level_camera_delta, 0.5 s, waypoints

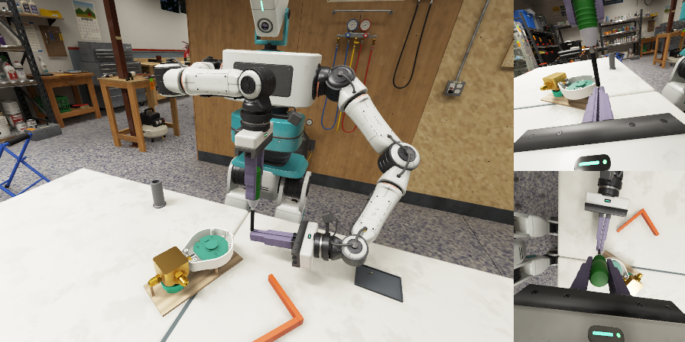R 6 320 519, 1 100 0, -34 1 -94, 33. L 16 466 516, -93 15 34, 34 0 94, 2. Base. Camera 540, 2 45 89, 100 -4 0

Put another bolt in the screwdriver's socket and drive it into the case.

R499506500500500499467 L499496500500500501498 B500500500
